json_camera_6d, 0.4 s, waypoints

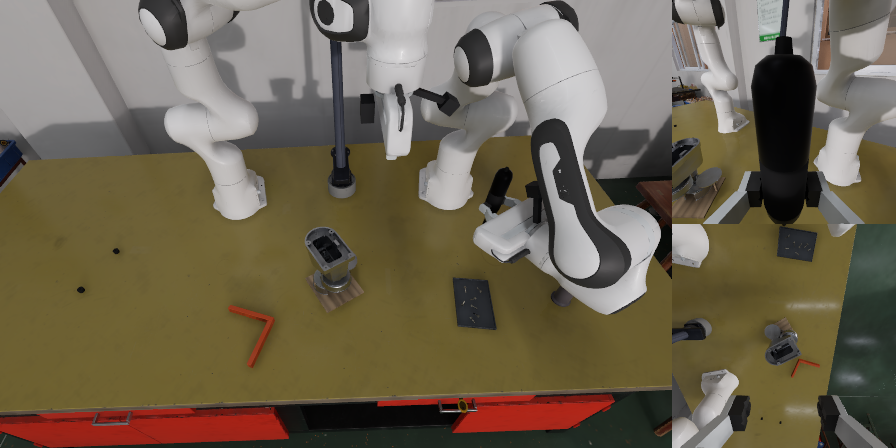R 95 -151 646, 4 67 74, 1 74 -67, 56. L 335 -42 765, -52 -62 59, 85 -41 32, 33. Camera 884, -4 -67 -74
{"right": {"position": [0.095, -0.151, 0.646], "rotation": [0.999, -0.031, -0.021, 0.009, 0.741, -0.672], "gripper": 0.056}, "left": {"position": [0.335, -0.042, 0.765], "rotation": [-0.046, -0.670, -0.741, 0.853, -0.412, 0.320], "gripper": 0.033}}

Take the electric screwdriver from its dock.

{"right": {"position": [0.104, -0.153, 0.646], "rotation": [0.999, -0.041, -0.019, 0.017, 0.740, -0.672], "gripper": 0.056}, "left": {"position": [0.241, -0.052, 0.760], "rotation": [-0.041, -0.672, -0.739, 0.522, -0.645, 0.558], "gripper": 0.001}}
